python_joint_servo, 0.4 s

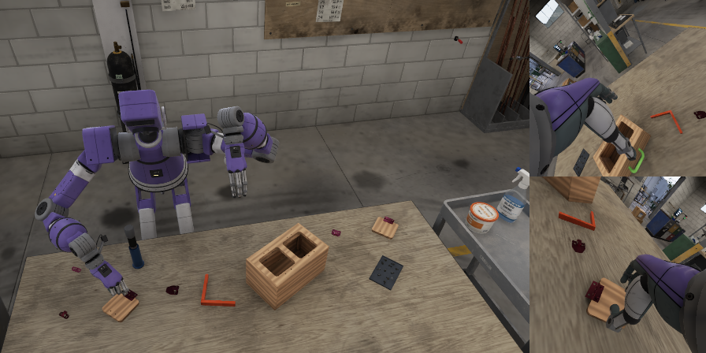R joints 59 47 -36 106 60 -64 -6, 521 -173 73, 2 2 -100, 74 67 3, 31, tips 16 15 108, 16 78 108, 6 43 74, -10 40 66. L joints 127 57 -43 106 80 -115 40, 463 281 480, 0 1 -100, -100 0 0, 96, tips 15 12 123, 21 -106 124, 4 -106 125, -13 -107 122. Torso joints 401. Base. Camera 1492 125 1386, -74 19 -64, 22 97 3
right.servo_j([1.034, 0.819, -0.620, 1.851, 1.041, -1.118, -0.105])
right.gripper.move(0.031)
right.move_thumb(0.016, 0.015, 0.108)
right.move_index(0.016, 0.078, 0.108)
right.move_middle(0.006, 0.043, 0.074)
right.move_ring(-0.010, 0.040, 0.066)
left.servo_j([2.210, 0.996, -0.748, 1.850, 1.399, -2.009, 0.700])
left.gripper.move(0.096)
left.move_thumb(0.015, 0.012, 0.123)
left.move_index(0.021, -0.106, 0.124)
left.move_middle(0.004, -0.106, 0.125)
left.move_ring(-0.013, -0.107, 0.122)
torso.move(0.401)
base.move(0.000, 0.000, 0.000)

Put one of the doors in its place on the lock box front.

right.servo_j([1.008, 0.805, -0.631, 1.816, 1.021, -1.075, -0.131])
right.move_thumb(0.015, 0.015, 0.108)
right.move_index(0.015, 0.078, 0.108)
right.move_middle(0.006, 0.044, 0.074)
